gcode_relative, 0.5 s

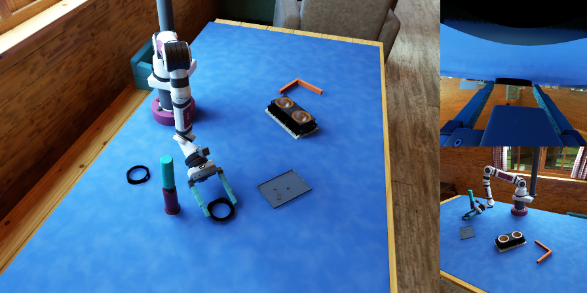R 318 -380 18, 69 -60 -41, 66 75 0, 80. Camera 486 -901 814, -22 67 -71, 95 31 0

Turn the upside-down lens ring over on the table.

G91 G1 X-0.9 Y-0.4 Z-3.6 A0.0 B0.0 C0.0 S76.9
